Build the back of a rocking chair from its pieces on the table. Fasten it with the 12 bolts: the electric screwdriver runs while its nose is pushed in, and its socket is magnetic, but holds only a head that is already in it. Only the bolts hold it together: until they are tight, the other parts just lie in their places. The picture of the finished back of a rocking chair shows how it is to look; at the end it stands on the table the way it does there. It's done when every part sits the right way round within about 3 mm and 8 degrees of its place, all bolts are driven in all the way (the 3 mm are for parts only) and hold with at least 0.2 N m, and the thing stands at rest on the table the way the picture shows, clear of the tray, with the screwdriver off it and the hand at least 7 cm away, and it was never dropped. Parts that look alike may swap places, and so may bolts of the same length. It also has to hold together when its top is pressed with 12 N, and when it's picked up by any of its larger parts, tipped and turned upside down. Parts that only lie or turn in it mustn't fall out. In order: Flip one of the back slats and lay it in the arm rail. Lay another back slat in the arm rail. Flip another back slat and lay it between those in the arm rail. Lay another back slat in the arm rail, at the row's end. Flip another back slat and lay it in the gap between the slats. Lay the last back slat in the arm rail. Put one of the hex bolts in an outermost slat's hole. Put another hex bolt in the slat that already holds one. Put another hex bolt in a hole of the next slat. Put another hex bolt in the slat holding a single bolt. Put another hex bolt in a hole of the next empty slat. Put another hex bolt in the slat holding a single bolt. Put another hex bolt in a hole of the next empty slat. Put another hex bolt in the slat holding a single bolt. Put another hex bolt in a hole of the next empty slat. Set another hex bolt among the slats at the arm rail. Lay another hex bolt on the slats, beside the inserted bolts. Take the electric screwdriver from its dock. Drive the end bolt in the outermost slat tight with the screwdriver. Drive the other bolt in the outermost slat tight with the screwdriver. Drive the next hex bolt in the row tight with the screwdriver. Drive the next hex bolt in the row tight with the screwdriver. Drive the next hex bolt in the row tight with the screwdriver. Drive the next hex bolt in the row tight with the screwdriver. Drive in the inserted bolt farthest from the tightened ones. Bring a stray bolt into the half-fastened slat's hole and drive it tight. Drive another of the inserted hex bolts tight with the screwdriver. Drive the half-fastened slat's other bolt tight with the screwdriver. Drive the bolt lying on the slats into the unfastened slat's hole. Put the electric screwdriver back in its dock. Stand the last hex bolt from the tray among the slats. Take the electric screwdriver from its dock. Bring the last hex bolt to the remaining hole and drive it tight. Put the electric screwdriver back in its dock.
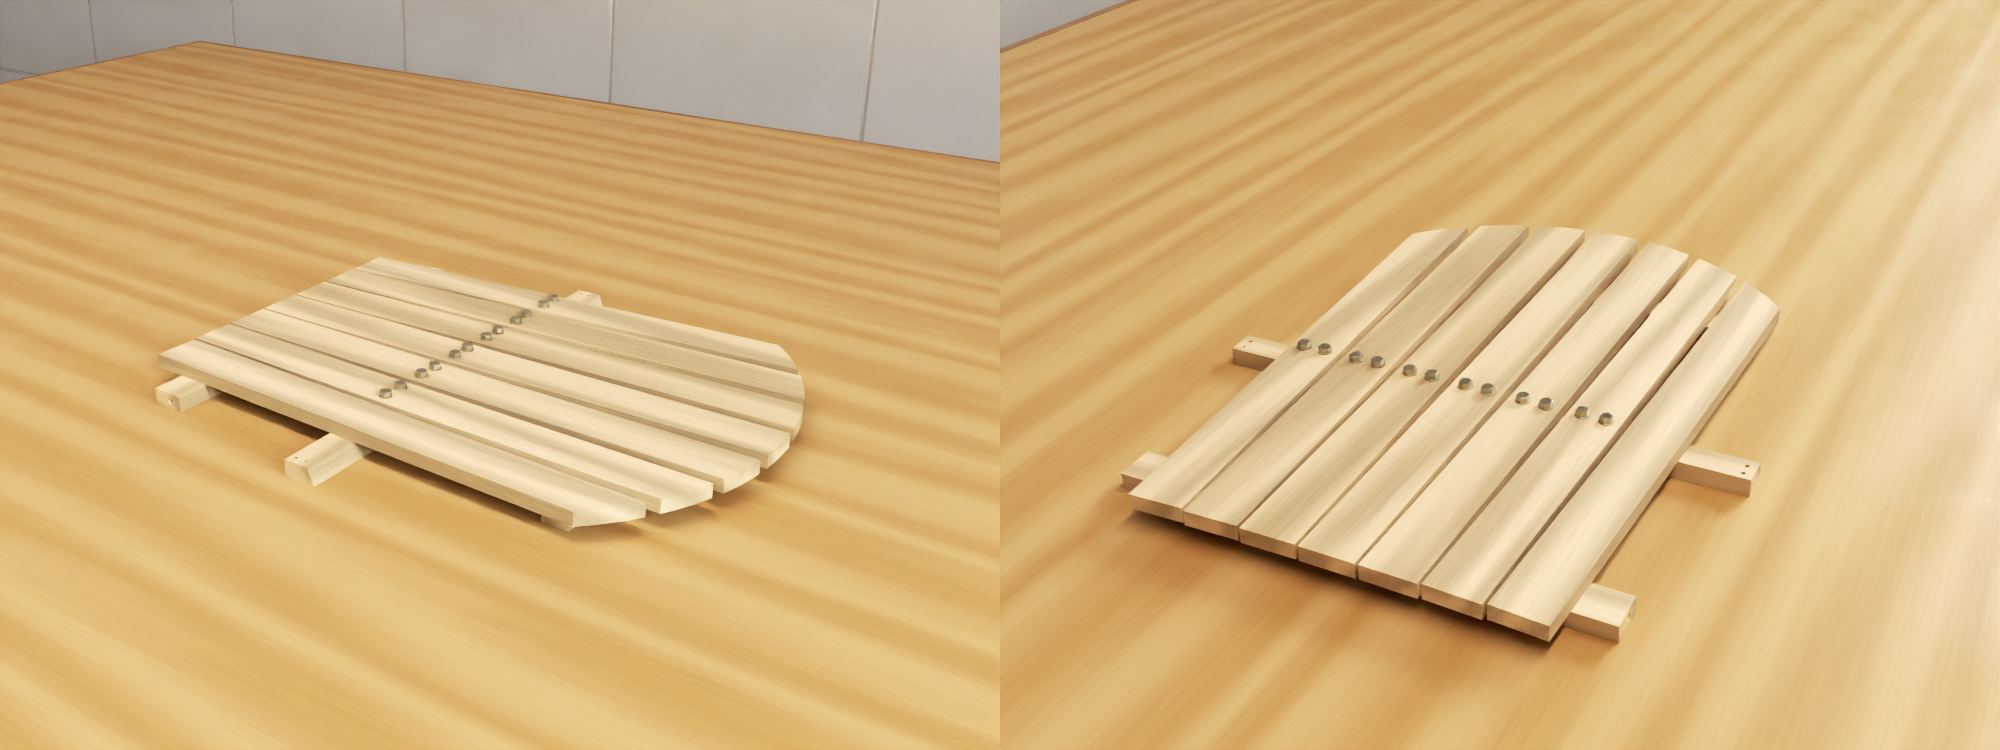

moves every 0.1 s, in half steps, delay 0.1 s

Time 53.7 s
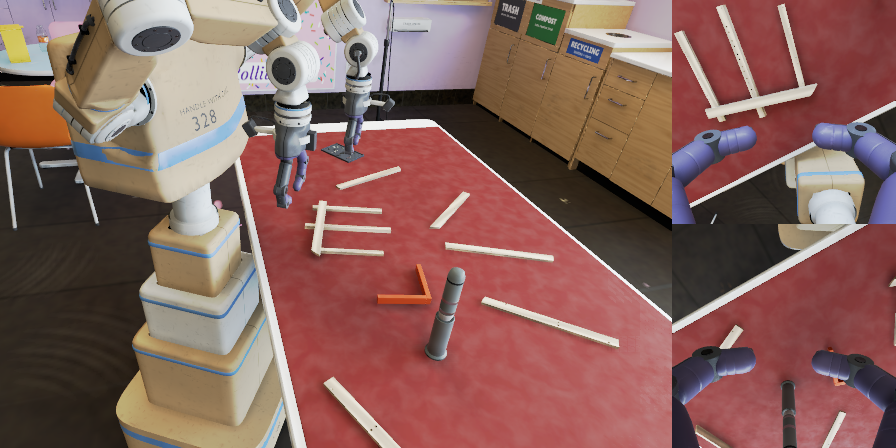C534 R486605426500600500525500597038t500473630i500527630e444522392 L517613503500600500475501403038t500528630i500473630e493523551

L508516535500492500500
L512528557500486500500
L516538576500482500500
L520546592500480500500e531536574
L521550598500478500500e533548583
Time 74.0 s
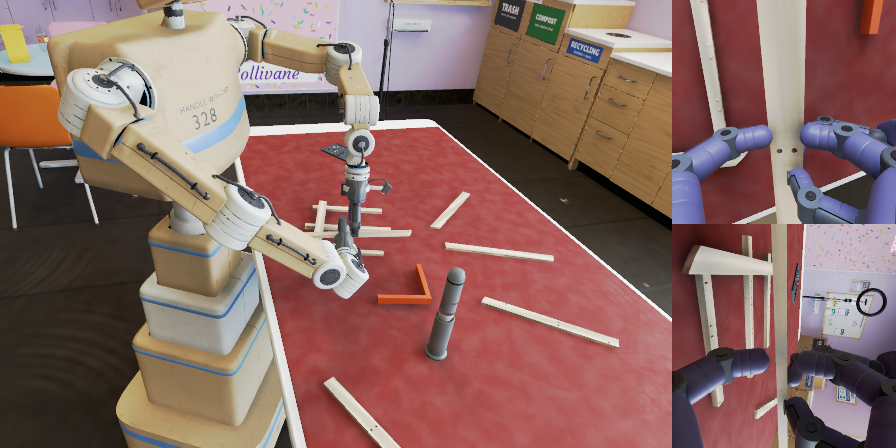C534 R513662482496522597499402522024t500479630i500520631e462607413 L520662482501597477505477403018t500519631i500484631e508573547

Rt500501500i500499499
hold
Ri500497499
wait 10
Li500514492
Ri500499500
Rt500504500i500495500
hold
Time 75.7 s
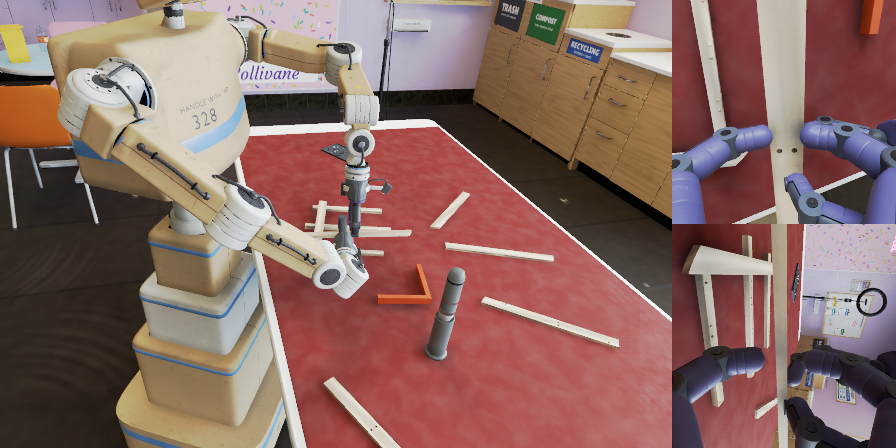C534 R513662482496522597499402522027t500478630i500521631e462607413 L520662482501597477505477403018t500519631i500484631e508573547

Rt500504500i500495500
Rt500503500i500495500
Rt500503500i500495500
Rt500503500i500495500
Rt500504500i500495500
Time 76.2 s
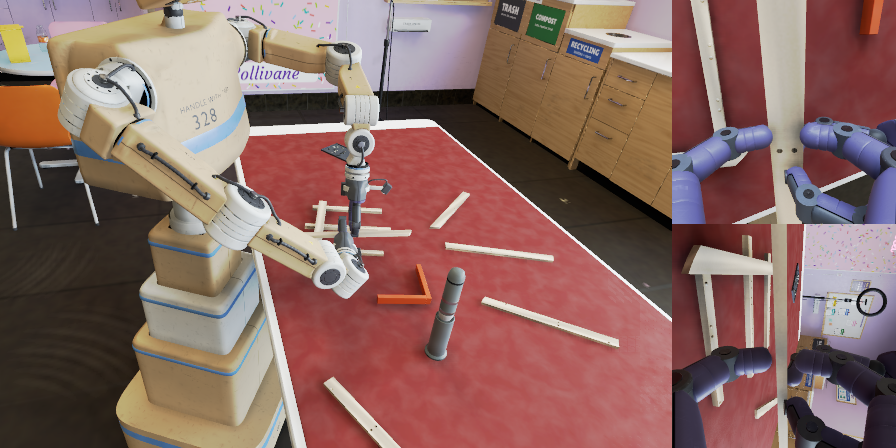C534 R513662482496522597499402522014t500484631i500514631e462607413 L520662482501597477505477403018t500519631i500484631e508573547

Rt500504500i500495500
Rt500504500i500495500
Rt500504499i500495499
Rt500501498i500497498
Rt500505496i500491494
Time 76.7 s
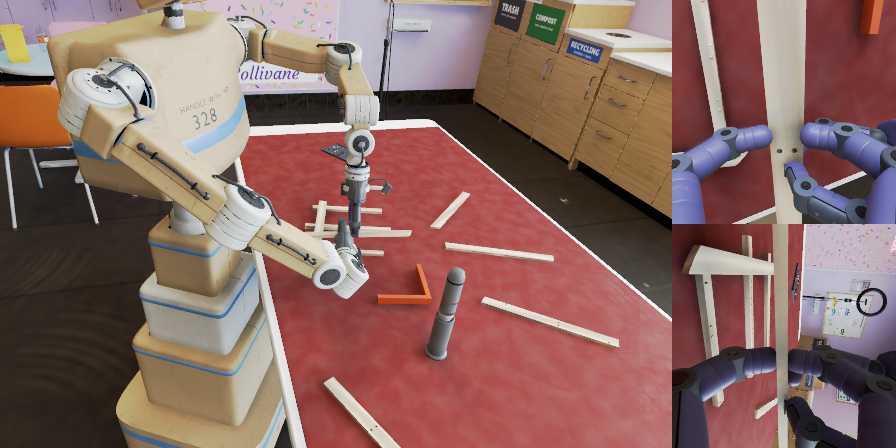C534 R513662482496522597499402522004t500488631i500509631e462607413 L520662482501597477505477403018t500519631i500484631e508573547

Rt500508493i500486490
Rt500509494i500485490
Rt500510494
Ri500485491
hold
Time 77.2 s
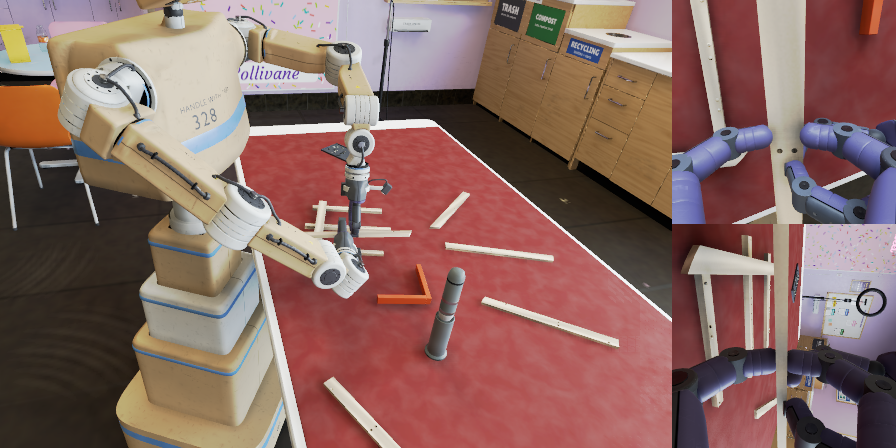C534 R513662482496522597499402522002t500489629i500508630e462607413 L520662482501597477505477403018t500519631i500484631e508574547

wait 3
Ri500484490
Lt500493496i500512493
Lt500497498i500505497
Lt500501500i500499500
Lt500503500i500497500
Lt500505500i500495500
Lt500509501i500488500
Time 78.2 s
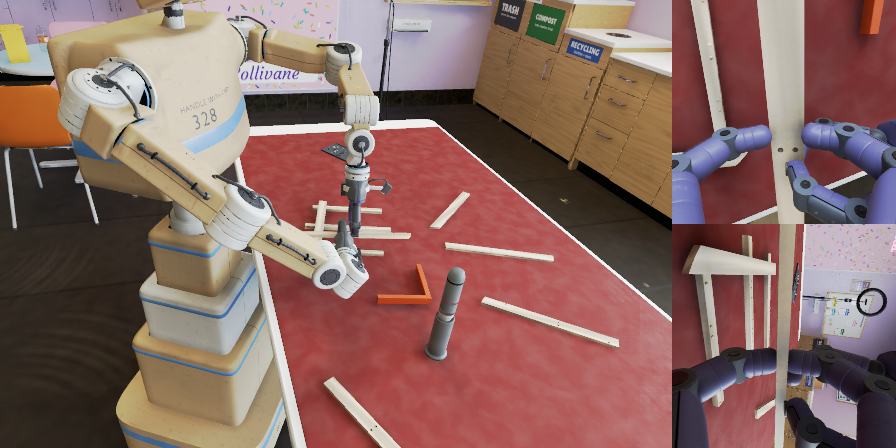C534 R513662482496522597499402522002t500489630i500507630e462607413 L520662482501597477505477403021t500521630i500483631e508574547

Lt500506500i500490499
Li500493499
hold
Rt500509495
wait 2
L498496501
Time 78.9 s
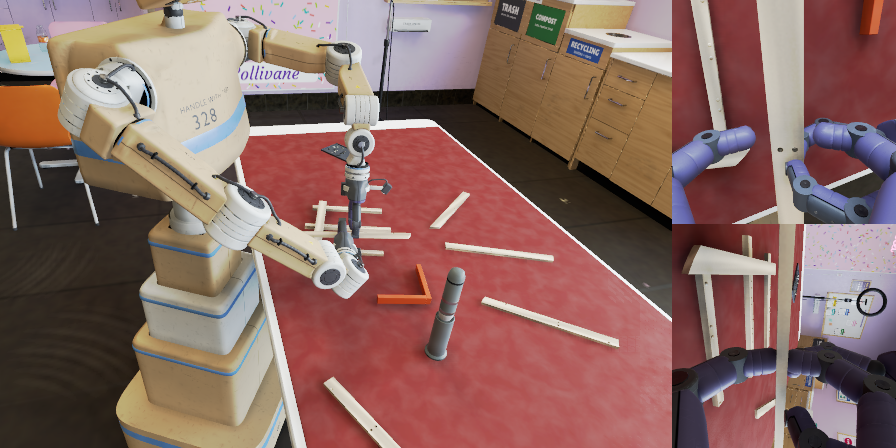C534 R513662482496522597500402522002t500489630i500507630e462607413 L520662482501597477505477403039t500528630i500473631e508573547

L497490503
L497482505
Re503504503 L493472511
L489466520
R496488501500498492500 L479470536500502500500
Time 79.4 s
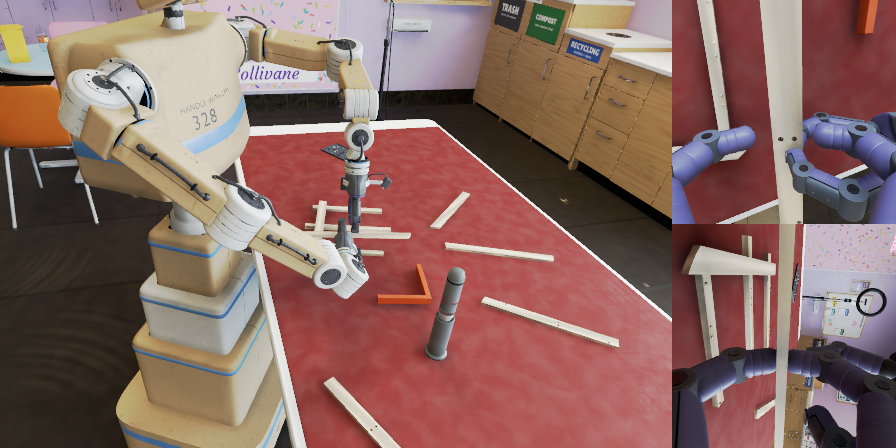C534 R513662482496522597499402522002t500489630i500507630e462607412 L519658483501597477505477403039t500528630i500473631e509572548

R498476501501496482500 L469478550
R496462501502492469500 L459496566502502500500
R496448501501490457500 L453510573
R498432500503488441500i500485489 L449516572
R498420501504484429500 L452516566502502500500
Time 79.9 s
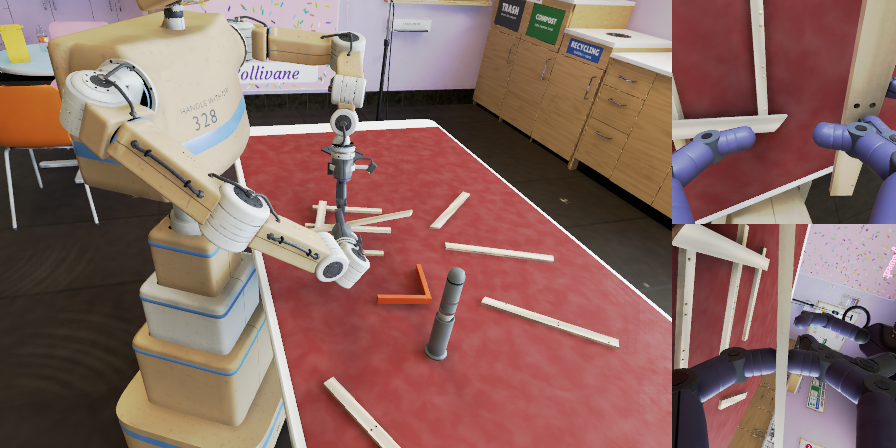C534 R513654482497522597472406521002t500489630i500507630e462602405 L510656498502597477503477403039t500528630i500473631e511570563

R498418501502480418500 L463510548
R500422502502478412500 L473506532
R500430500505478408500 L485502517
R498442500505478408500
R496460499505478408500
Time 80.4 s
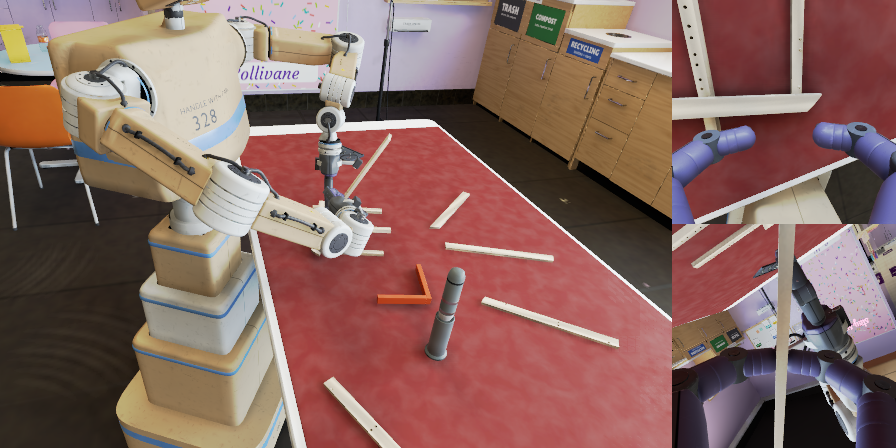C534 R513636482496523597416447509002t500489630i500507630e464588396 L503659508502597478503478403039t500528630i500473631e510573573

R496476499505478408500
R496496499504480410500
R496512501503480408500
R496530501505480408500
R494544499504478410500
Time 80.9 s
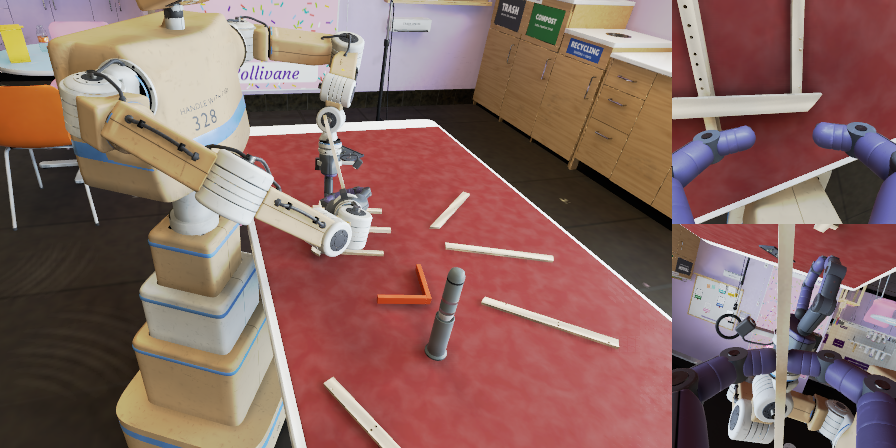C534 R512633482497523597408536488002t500489630i500507630e465583396 L503659508501598478503478402039t500528630i500473631e510573573

R494562499503478408500
R498572500503480408500
R498576501505482417500
R498574500504484427500
R498560500503488441500e476576556 L499494481e501492480
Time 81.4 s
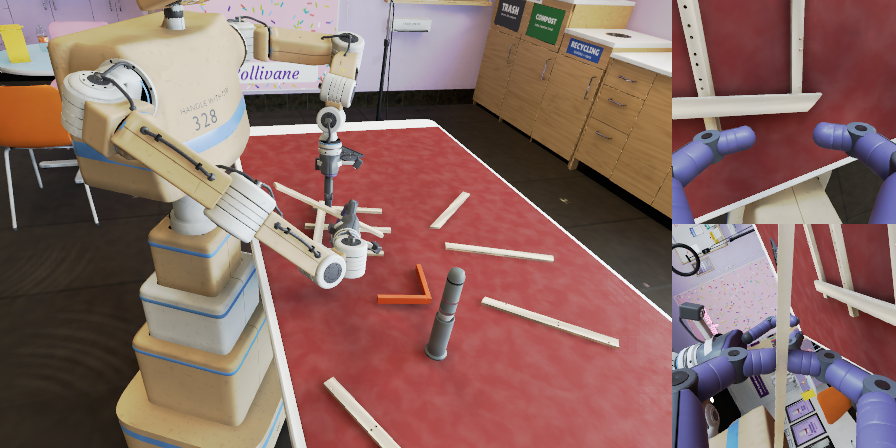C534 R512651482496522597466591478002t500489630i500507630e465598406 L503659508501598478503478402039t500528630i500473631e510573573

R498546501501492455500 L499488456
R496532501500496467500 L500482434
R494522499500496477500 L499478421
R496510499501498488500 L499478421
L501482430
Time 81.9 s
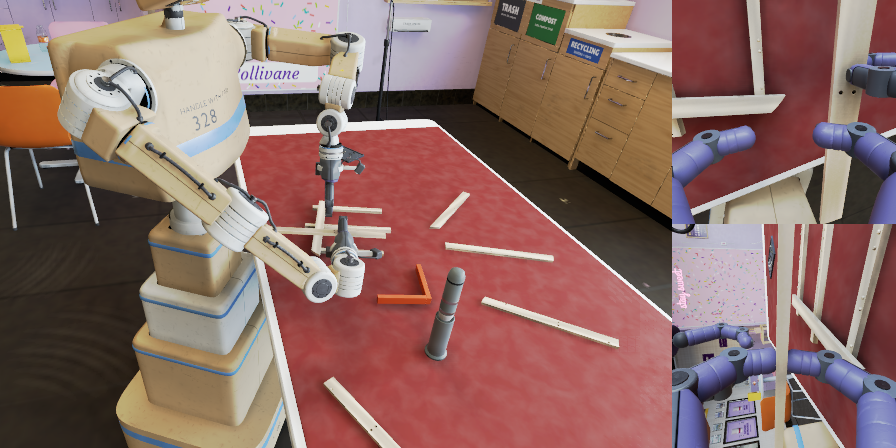C534 R512662481497523597499597477002t500489630i500507630e460612418 L504656495501598478503478402039t500528630i500473631e511570560

L502486445
R496494501498500500500 L499488463
L499492481
hold
hold
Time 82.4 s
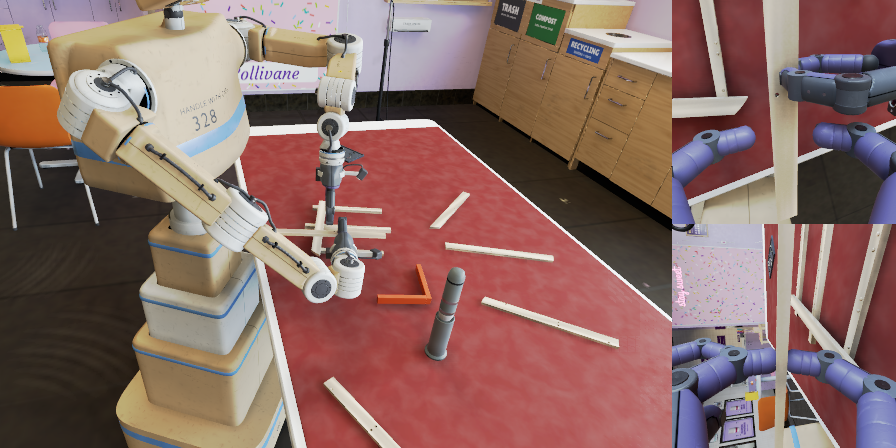C534 R512663481497523597501597477002t500489630i500507630e460613419 L504653482501598478503478402039t500528630i500473631e509569548

hold
hold
hold
hold
hold
hold
hold
hold
Ri500484489
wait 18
Rt500509495
hold
hold
hold
hold
L498504500
L497518495504502499500
L496526491507504498500
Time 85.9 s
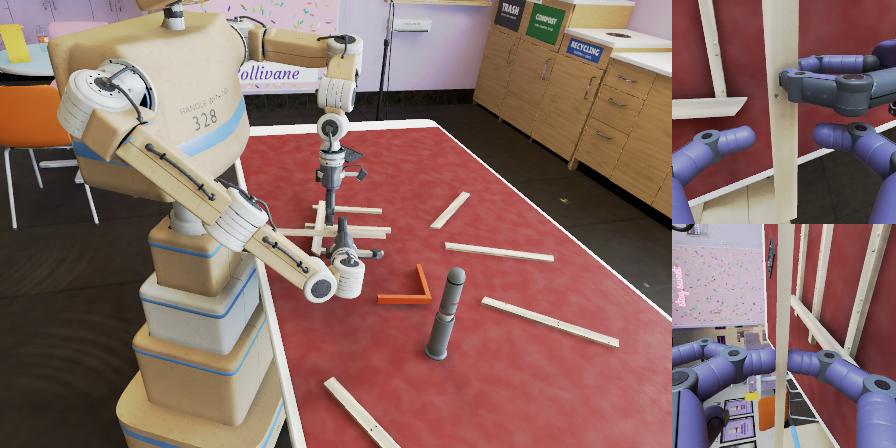C534 R512663481497523597500597477002t500489630i500507630e460613419 L504654482501598478503478402039t500528630i500473631e509569548

L496526491505502497500
L497522495
L497520497
L496514499
Ri500484488
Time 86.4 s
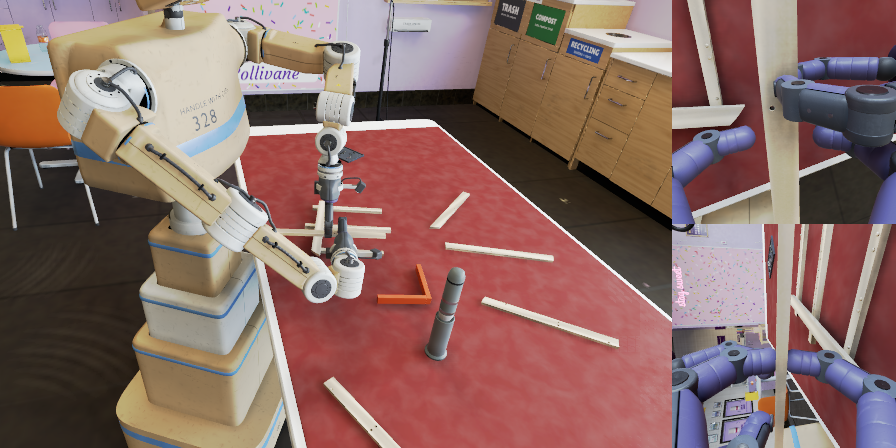C534 R512663481497523597500597477002t500489630i500507630e460613419 L504661480502598482501482402039t500528630i500473631e507573543

hold
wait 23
L500498502
L501500502
hold
hold
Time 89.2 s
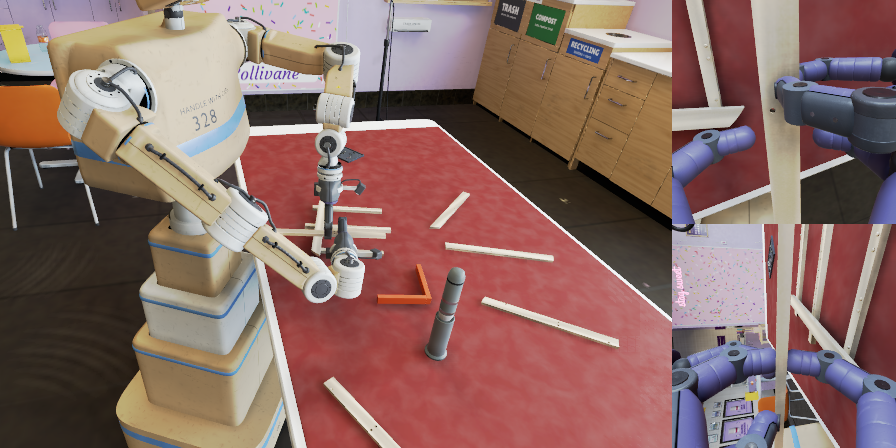C534 R512663481497523597500597477002t500489630i500507630e460613419 L504662480502598481501481402039t500528630i500473631e507574543

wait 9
Rt500509496
hold
hold
hold
hold
hold
hold
hold
Lt500494500i500505500
hold
Li500505500
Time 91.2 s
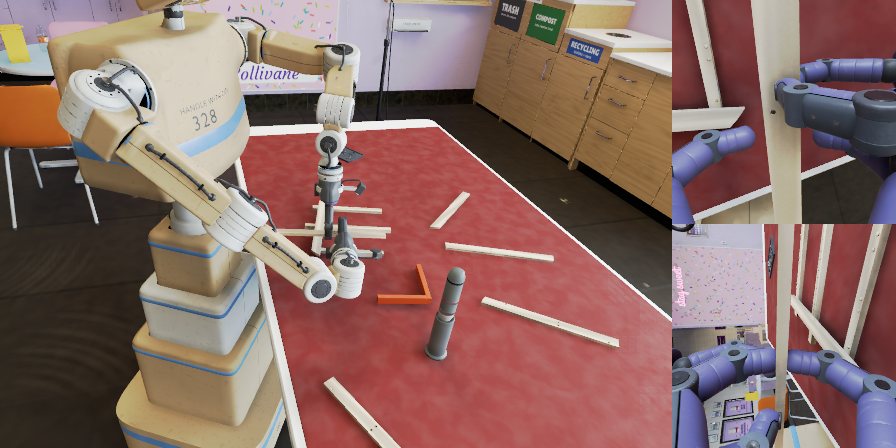C534 R512663481497523597500597477002t500489630i500507630e460613419 L504662480502598481501481402037t500527630i500473631e507574543

Lt500497499i500505500
Li500505500
Lt500503500i500505500
Li500505500
Rt500509495 Li500505500
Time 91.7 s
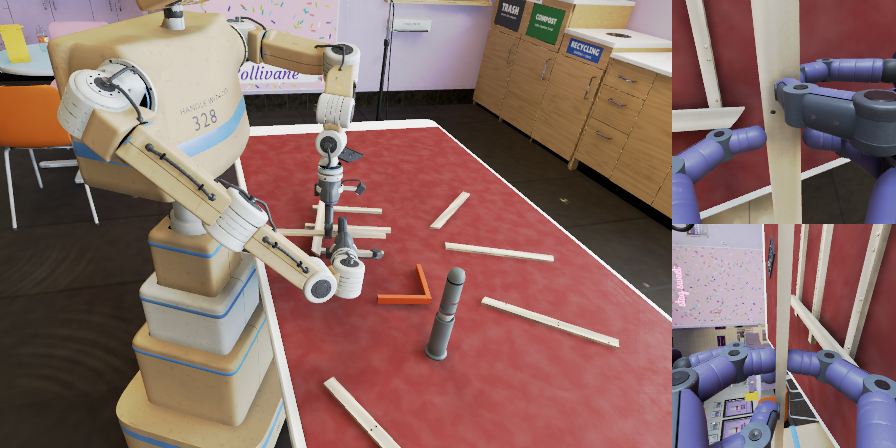C534 R512663481497523597500597477002t500489630i500507630e460613419 L504662480502598481501481402024t500521630i500481630e507574543

Lt500498499i500501499
Lt500495498i500504497
R495496503
Lt500496499i500505498
Lt500497499i500505498
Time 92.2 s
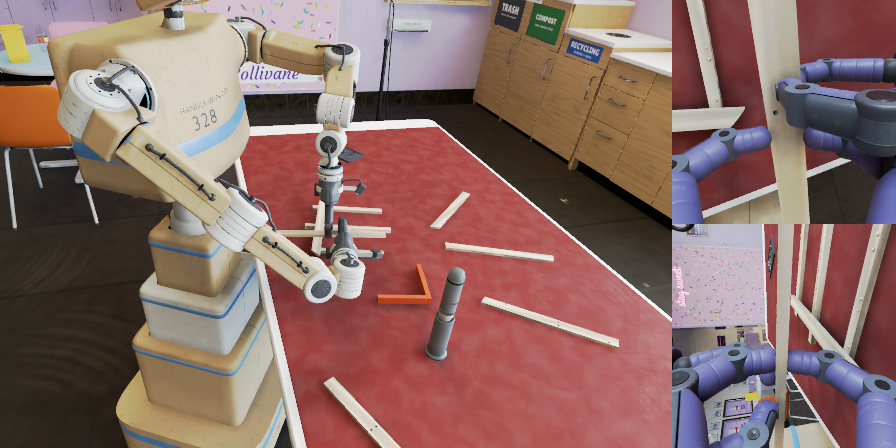C534 R512663481497523597501597477002t500489630i500507630e460613419 L504662480502598481501481402021t500521629i500484630e507574543

Lt500496499i500506498
Lt500496499i500508497
Lt500495498i500509496
Lt500494498i500511495
hold
Lt500493497i500512494
Li500513493
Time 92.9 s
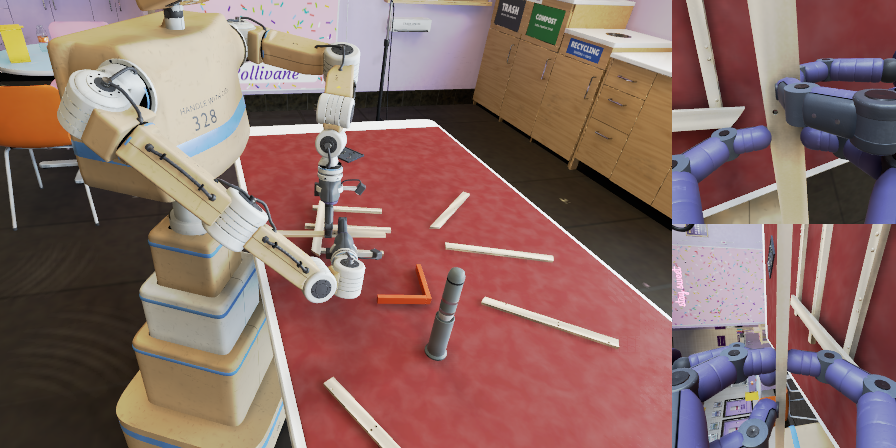C534 R512663481497523597501597477002t500489630i500507630e460613419 L504662480502598481501481402019t500519630i500484630e507574543

Lt500493496i500514493
Rt500508496i500485490
Rt500504498i500493496
Rt500499500i500501500
Rt500497500i500502500
Rt500495500i500504500
Rt500492501i500509500
Rt500495500 Lt500492496i500513493
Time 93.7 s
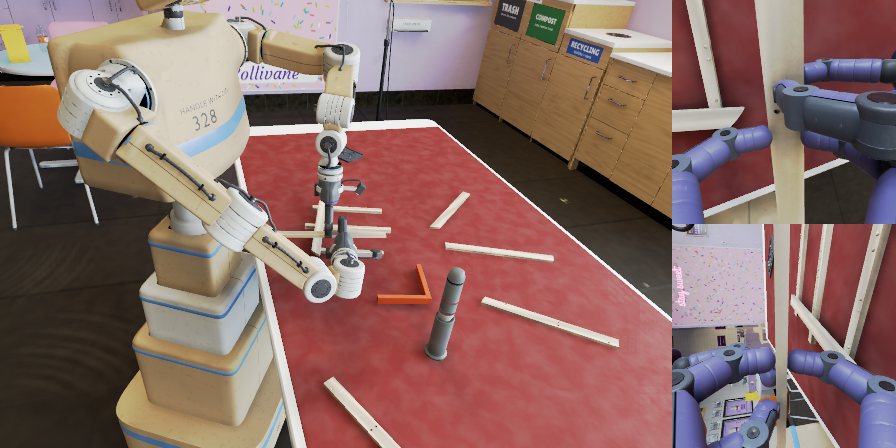C534 R512663481497522597500597478009t500485630i500510630e460613419 L504662480502598481501481402019t500520630i500484630e507574543

Rt500499499i500506500
Rt500501499i500502500
hold
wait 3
R496490484
R498484460
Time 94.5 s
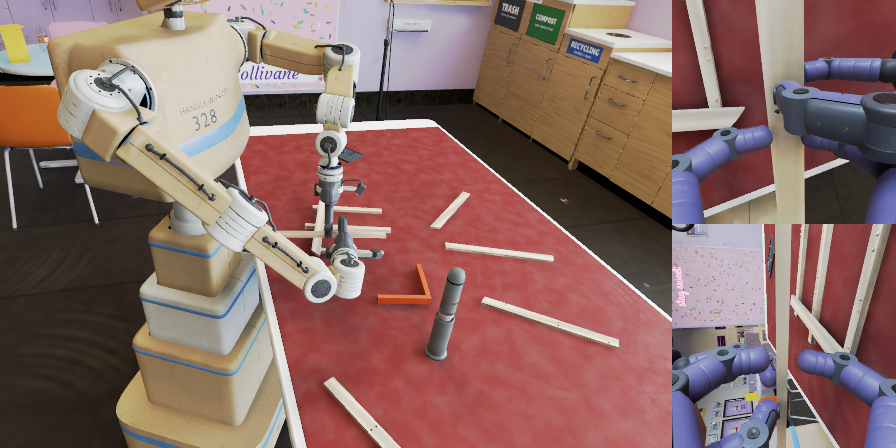C534 R512663481497523597500597477018t500482630i500517631e460613419 L504662480502598481501481402019t500520630i500484630e507574543

R497482446
R497482446
R497484462
hold
R494494500
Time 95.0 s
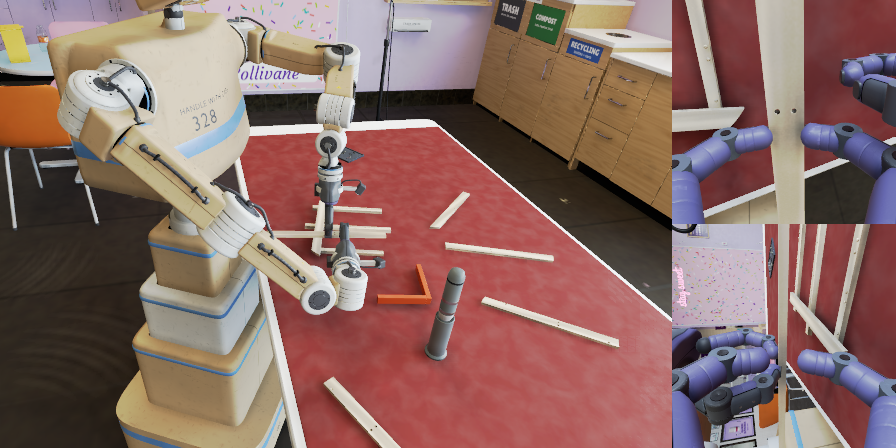C534 R513660470497523597501597477018t500482630i500517631e459611412 L504662480502598481501481402019t500520630i500484630e507574543

hold
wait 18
Li500512494
hold
hold
hold
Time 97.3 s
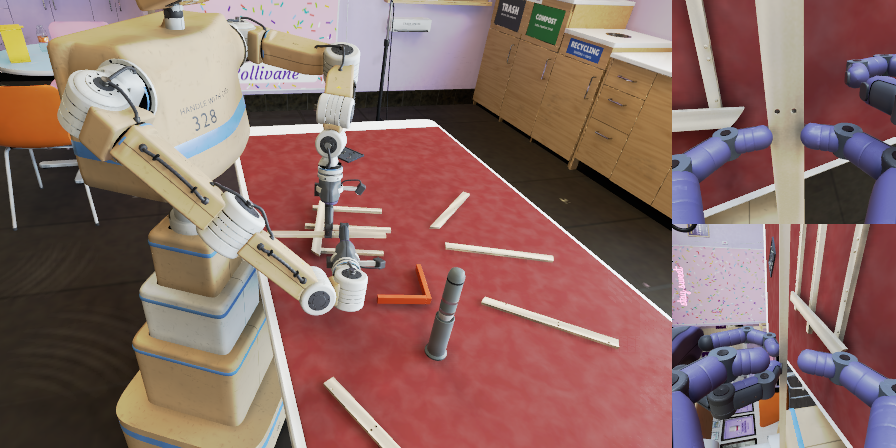C534 R513660469497522597500597478018t500482630i500517631e459611412 L504662480502598481501481402019t500520630i500484631e507574543

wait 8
R496494499496502499500 L500498506500496500500
R494490492494502499500 L507500514501488502500
R491480485490504498500e506474467 L514504524503476505500
R488470481486506497500 L524508535504462507500
R493466469486510498500e521400427 L528508542504456507500
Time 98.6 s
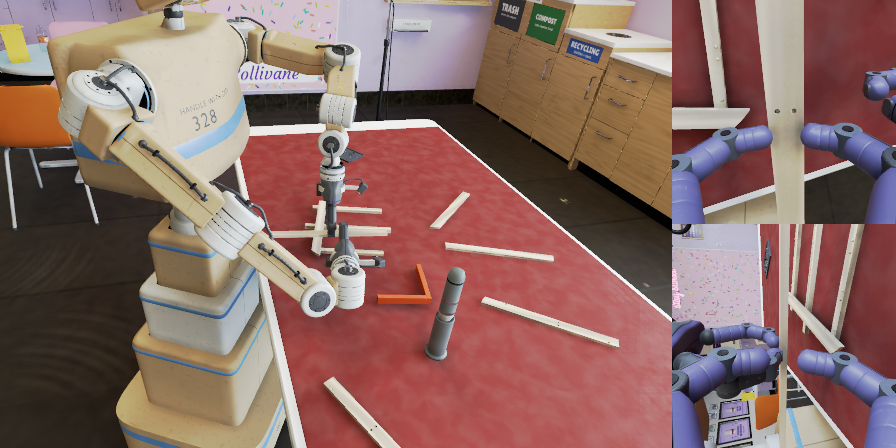C534 R512659468499527596501596473018t500482630i500517631e460608407 L506663483502598483510483402019t500520630i500484631e507574545

R487466468484510500500e510378410 L526508544502456507500
R477466476482504498500e498392427 L525510541502458507500
R474460471478504497500 L527512546505454505500
R480454458472510497500 L536512553507446506500
R479442443464514497500 L541514558506440508500
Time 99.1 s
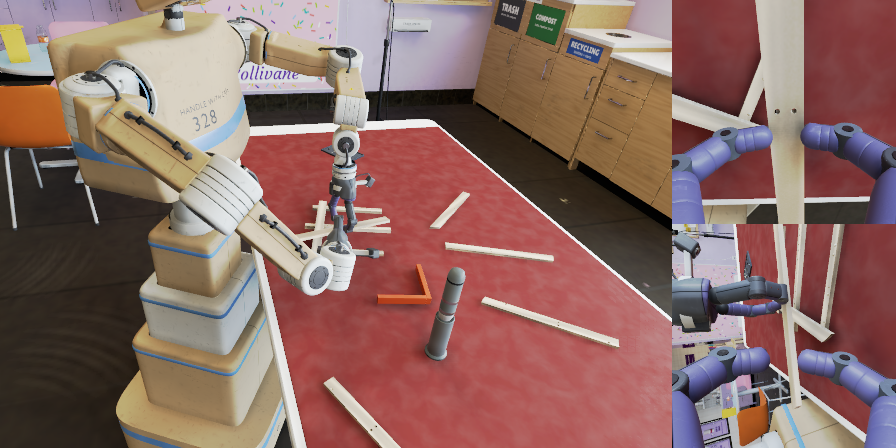C534 R510651459507541591500591459018t500482630i500517631e462580389 L514666493502599487549488414019t500520630i500484631e509578553

R477432436458516495500 L541514560506438508500
R474426432454518495500 L539514557505438505500
R475426428452518496500e429402463 L537514557505440503500
R475426428452518496500e427420471 L537514557507440504500
R475424428452518496500e433434481 L537514557507438504500
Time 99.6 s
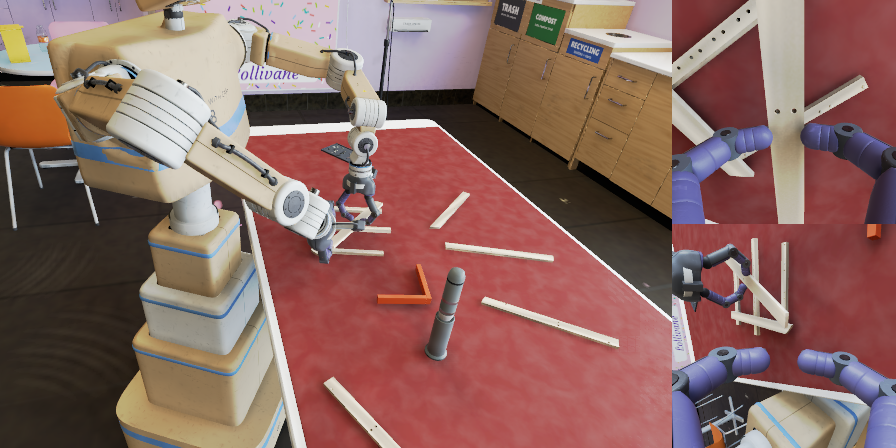C534 R504635441523570567495570429018t500482630i500517631e447548376 L525670508501600493588496453019t500520630i500484631e510581561

R477426428452520496500e443446490 L532516552506446501500
R477424428452520496500e453452496 L529522547506452501500
R475426430452520496500e466460504 L520530534504464501500
R475428430452522496500e479464511 L511532521502478499500
R474430432453522496500e490468516 L505530512500490498500
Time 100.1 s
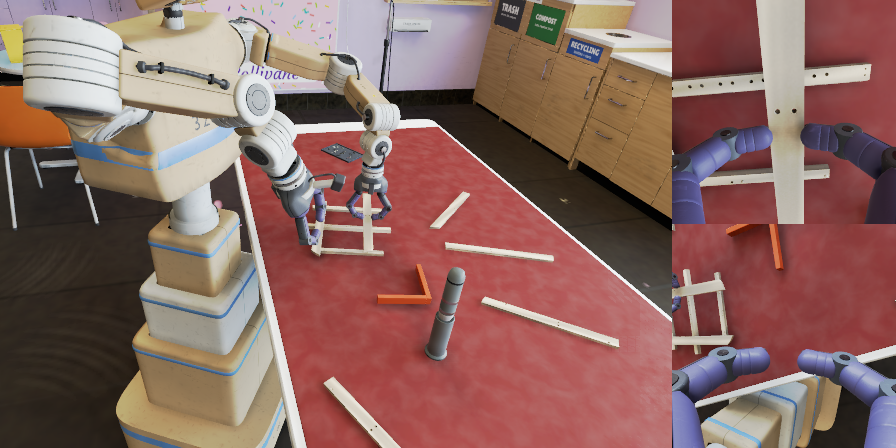C534 R498617421536589528484535408018t500482630i500517631e430535371 L534677520500600498600500497019t500520630i500484631e509585564

R478436439457518497500 L501522504
R483452452466514497500 L498512501
R487466470476512498500
R493480486487508501500
L498496501500500500500
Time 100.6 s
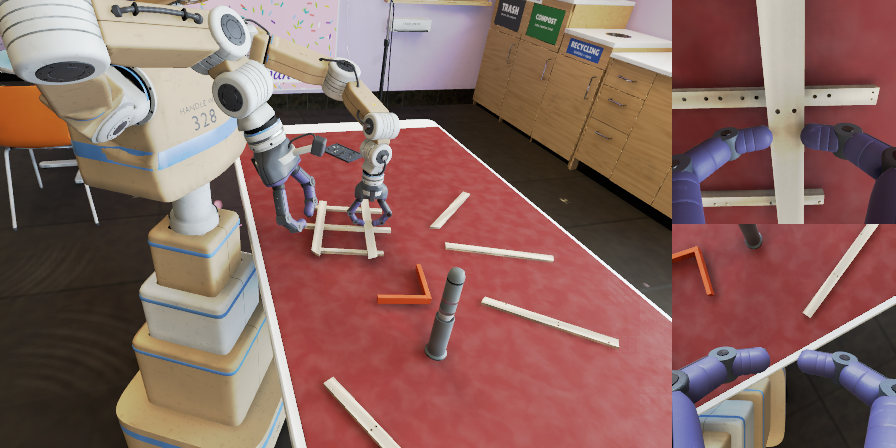C534 R493603405542590492471505405018t500482630i500517631e426526375 L535682522501600499600499502019t500520630i500484631e508588563

R498496501
hold
hold
hold
hold
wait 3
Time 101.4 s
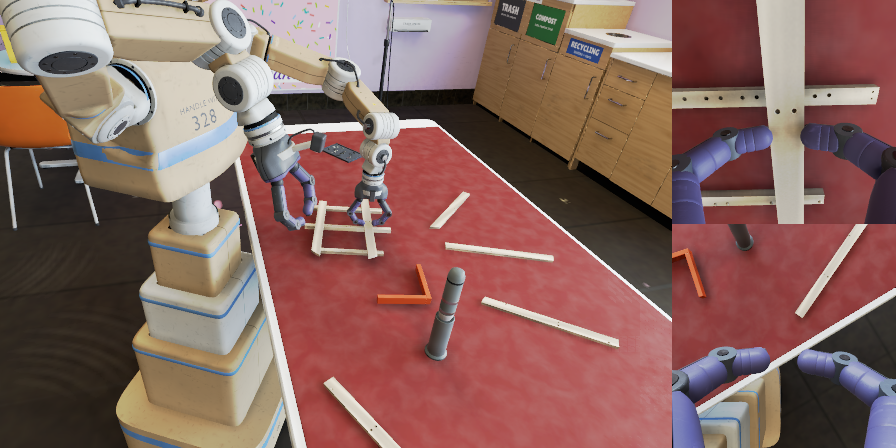C534 R493602404541591489469503405018t500482630i500517631e426525376 L535682522501600499600500502019t500520630i500484631e508588563

R498498501
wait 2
L497500503
L499506504
L499512504
L499512504500498500500
L500508502
L498502501
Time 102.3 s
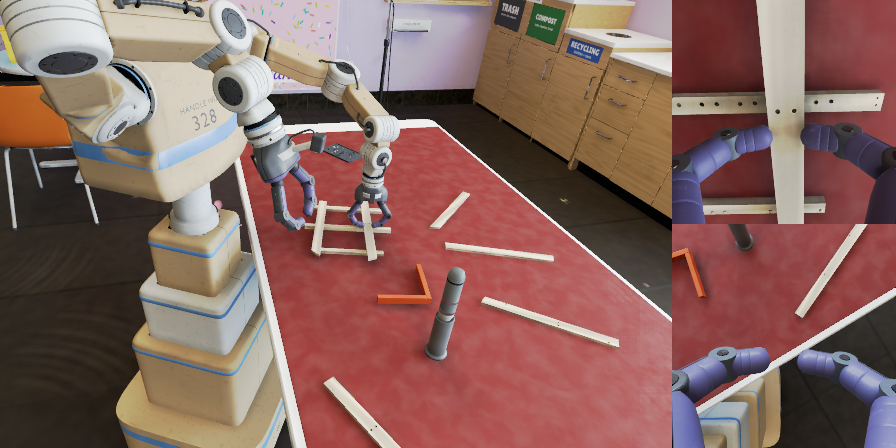C534 R493602404541591489469503405018t500482630i500517631e426525376 L535684522500600499600500502019t500520630i500484631e508589563

hold
hold
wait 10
L498500501
hold
L498502501
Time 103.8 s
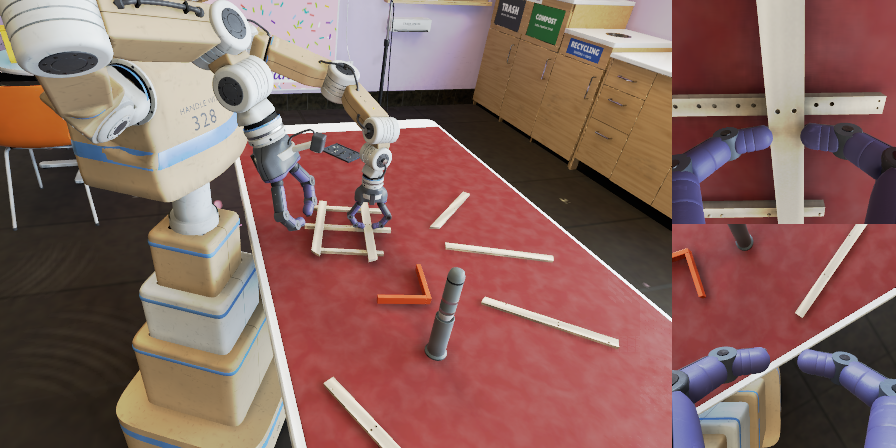C534 R493602404541591489469503405018t500482630i500517631e426525376 L535685522500600499600500503019t500520630i500484631e507590562

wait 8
Lt500496498i500506497
Lt500501500i500500501
Lt500503500i500498500
Lt500505500i500495500
Lt500503500
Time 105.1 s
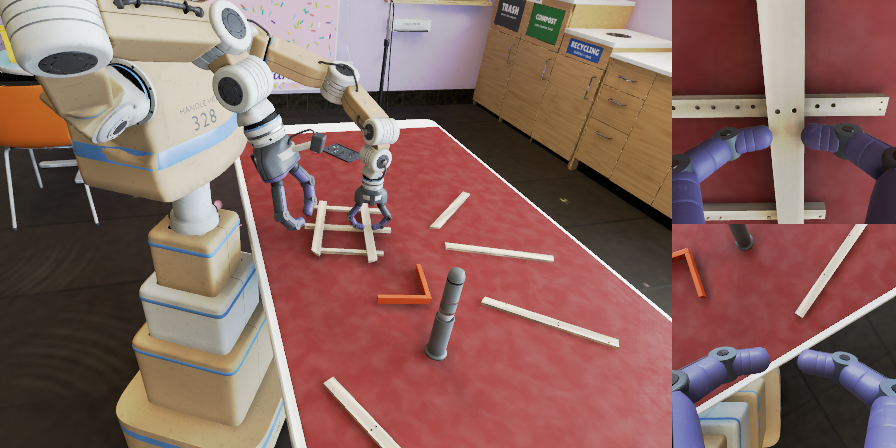C534 R493602404541591489469503405018t500482630i500517631e426525376 L535686522500600499600500503019t500520630i500484631e507590562

Lt500501500i500495500
Lt500499500
hold
hold
Li500499500
L497486503t500505500i500495500
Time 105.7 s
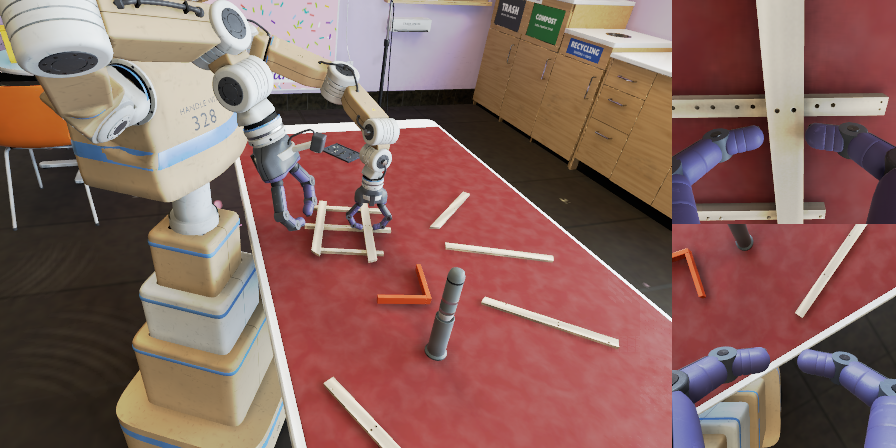C534 R493602404541591489469503405018t500482630i500517631e426525376 L535686522500600499600500503028t500523630i500478631e507590562

L497468503
L498454501
L498452501
L498462501
hold
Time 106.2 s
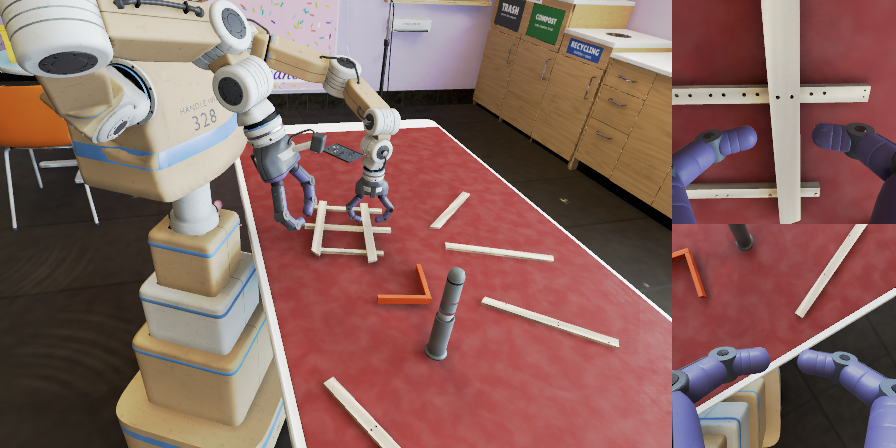C534 R493602404541591489469503405018t500482630i500517631e426525376 L535678522501600499600499503037t500527630i500473631e509586565

L498494501
hold
hold
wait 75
L495496503500504500500t500505500i500494501
L482494506500514500500t500506502i500493502
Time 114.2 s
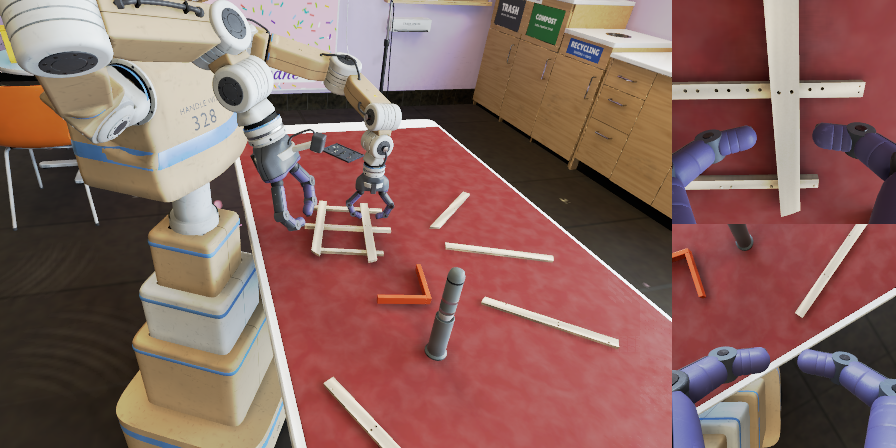C534 R493602404541591489469503405018t500482630i500517631e426525376 L535676522500600499600500503038t500528630i500473631e509585565

L466492512500530500500t500504501i500494501
L442488518500554500500t500505507i500490513
L422484524500576500500t500506507i500492509e501482544
L408482528500590500500t500515513i500487511e503466538
L403484533502596500500t500509508i500497504
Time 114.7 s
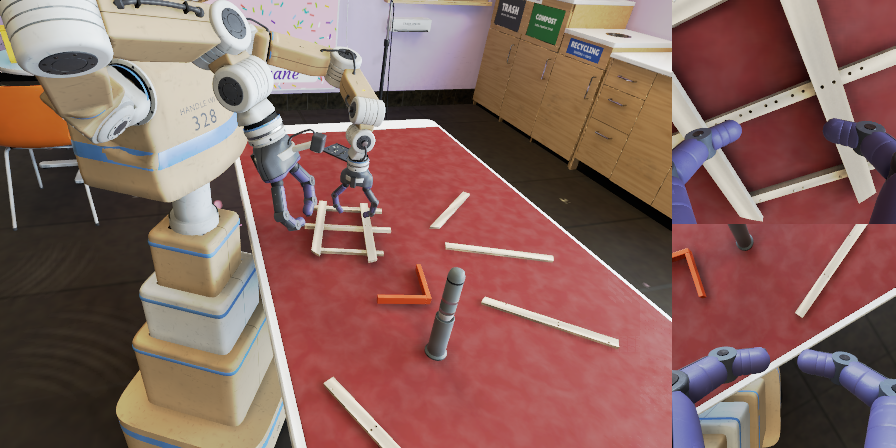C534 R493602404541591489469503405018t500482630i500517631e426525376 L521674526501600499591499458061t500537637i500460642e509583573

L407486532502592500500t500510506i500487504
L421488527501582502500t500515502i500485502
L441490520501560502500
L459492514501540502500t500511500
L480494507502520500500t500504500i500497500
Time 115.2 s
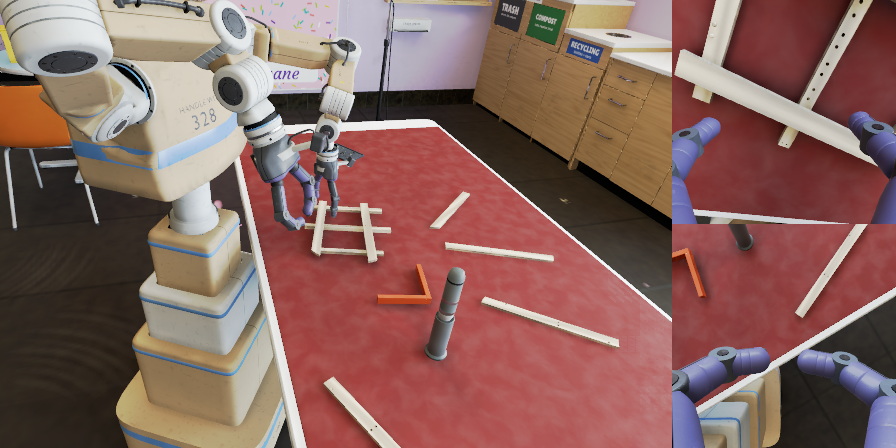C534 R493602404541591489469503405018t500482630i500517631e426525376 L501671533500600500542500409101t500559646i500441647e509578580

L493496502
L498498501
hold
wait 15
L498500501
L498508501e501502496
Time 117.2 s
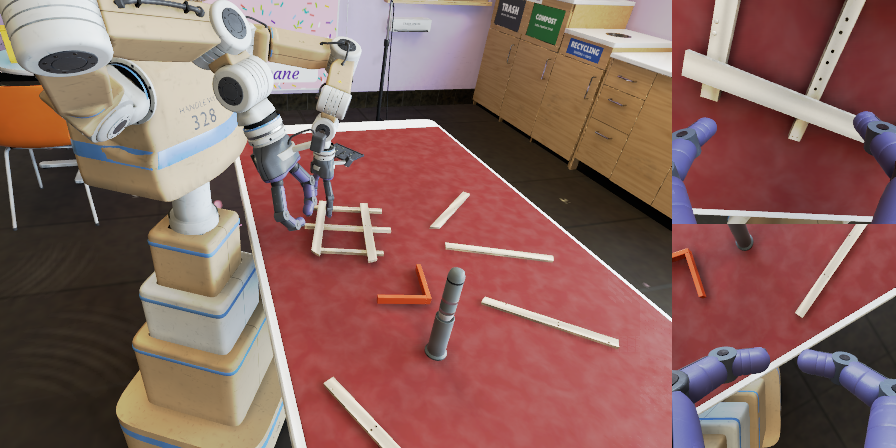C534 R493602404541591489469503405018t500482630i500517631e426525376 L500671533500600501537500407105t500561646i500440647e509578580

L498520500
L500536498
L499546498
L498546500
L496540499498498500500
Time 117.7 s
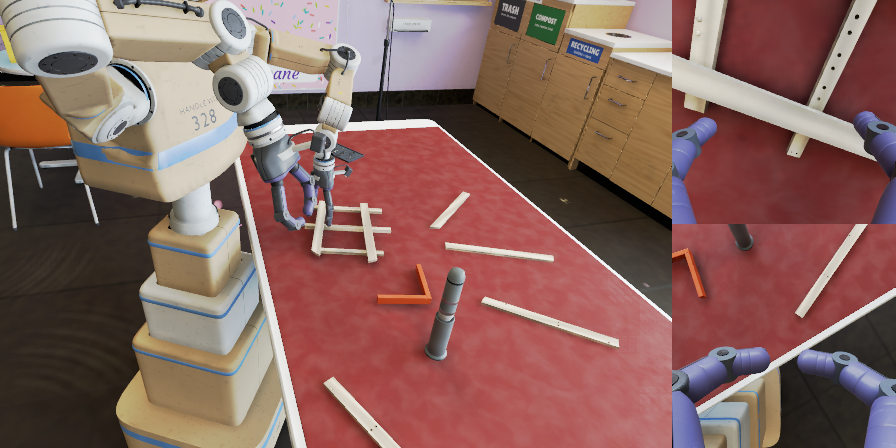C534 R493602404541591489469503405018t500482630i500517631e426525376 L500678533500600501537501407105t500561646i500440647e508583578

L498526500
L498514500
L498506501
hold
L500498502500500500500
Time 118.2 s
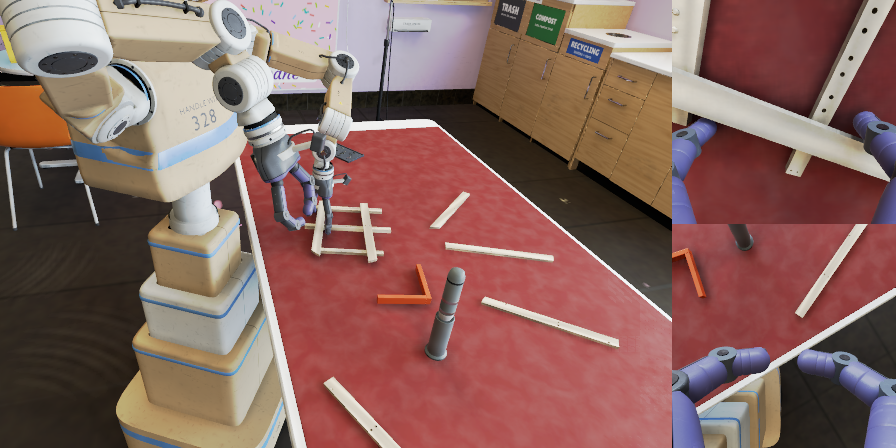C534 R493602404541591489469503405018t500482630i500517631e426525376 L499685533500600500538500407105t500561646i500440647e507587578

hold
hold
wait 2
L498496501500502500500
L498496501500506500500
L497498503500510500500
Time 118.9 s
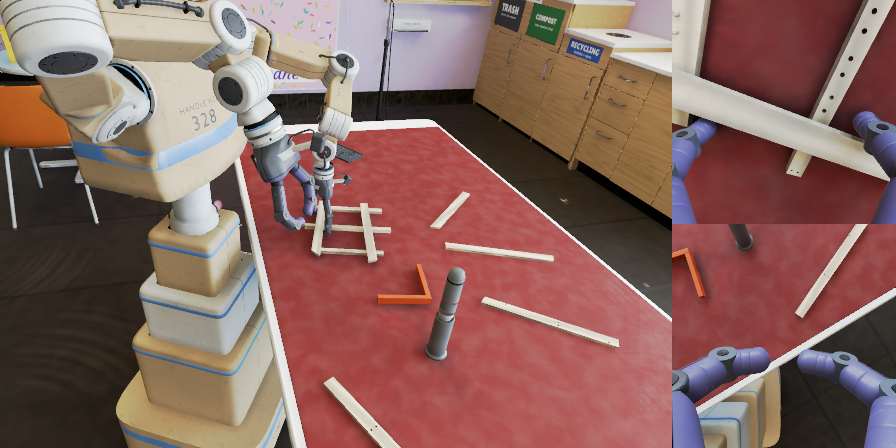C534 R493602404541591489469503405018t500482630i500517631e426525376 L499685533500600500536500407105t500561646i500440647e507587578

L496498509500516500500
L495496519500522500500
L493496527500524500500
L492498533500524500500
L492498539500524500500
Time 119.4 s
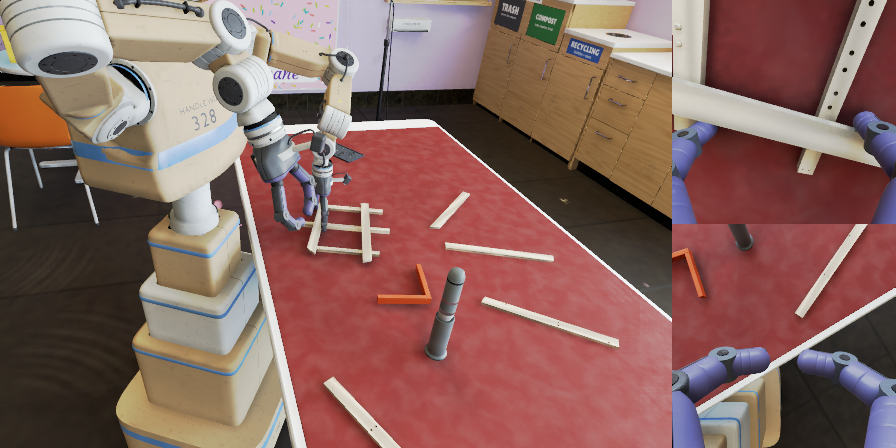C534 R493602404541591489469503405018t500482630i500517631e426525376 L499685536500600500522501402104t500561646i500441647e507586580

L494500540500522500500
L494500540500520500500
L494498540500520500500
L497498543500520500500i500497499
L500500539498520500500
